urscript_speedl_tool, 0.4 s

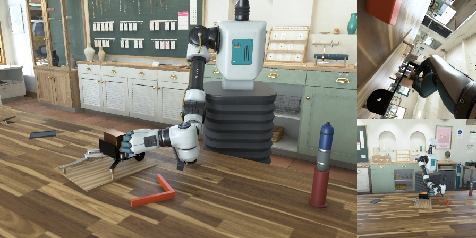R -186 380 1025, -72 22 65, -68 -3 -74, 0, tips 18 41 106, 19 52 108, 7 44 65, -10 42 58, -21 41 53. Base. Camera 474, 0 27 96, 100 0 0

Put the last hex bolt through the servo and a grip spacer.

speedl(in_tool([-0.002, 0.009, 0.009, 0.00, 0.00, 0.00]), a=5)
rq_move(255)
set_thumb([0.000, 0.000, 0.000])
set_index([0.000, 0.000, 0.000])
set_middle([0.000, 0.003, -0.002])
set_ring([0.000, 0.000, 0.000])
set_little([0.000, 0.000, 0.000])
set_base([0.000, 0.000, 0.000])
